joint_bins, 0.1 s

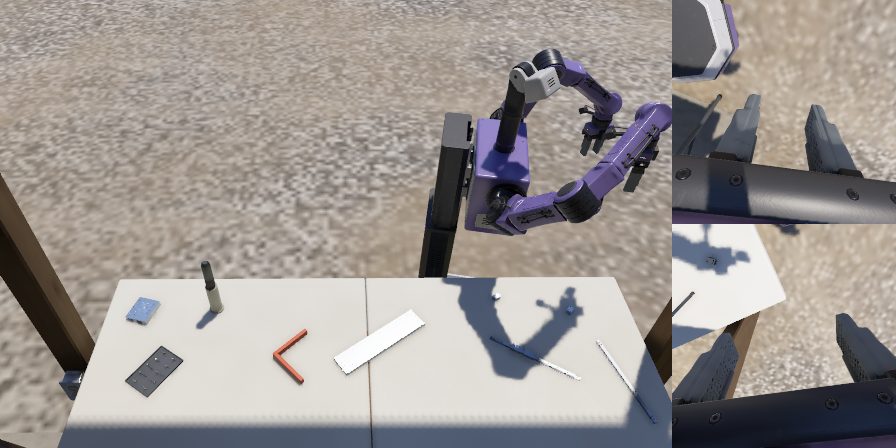R joints 149 36 72 93 87 135 -172, 398 -142 419, 0 1 -100, 4 100 1, 94. L joints 168 -12 -18 121 35 -61 -72, 411 317 181, 0 0 -100, 88 48 0, 44. Torso joints 644. Base. Camera -171 -1574 1486, -16 70 -70, 98 20 -2

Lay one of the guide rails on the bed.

127 132 130 130 124 131 129 255 126 127 131 125 129 127 129 120 129 128 128 120
